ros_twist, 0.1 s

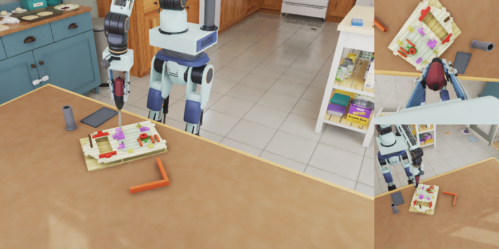R 546 102 194, -2 -13 -99, 44 -89 11, 34. Base. Camera 1338 923 773, -71 -46 -54, -54 84 0

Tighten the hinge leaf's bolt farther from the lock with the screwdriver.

twist: {linear: {x: 0.000, y: 0.000, z: 0.000}, angular: {x: 0.00, y: 0.00, z: 0.00}}
gripper: {position: 0.000}
cmd_vel: {linear: {x: 0.000, y: 0.000}, angular: {z: 0.00}}
